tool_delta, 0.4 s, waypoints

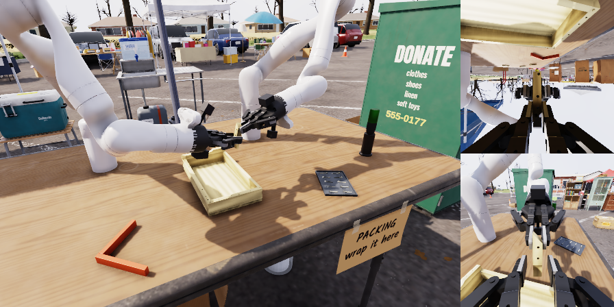R -8 276 685, 78 26 58, 60 0 -80, 33. L 35 252 715, -78 25 -57, 59 0 -81, 13. Camera 460, -2 43 90, 100 4 0

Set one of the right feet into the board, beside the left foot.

R500499500500500500467 L501499499500500500487
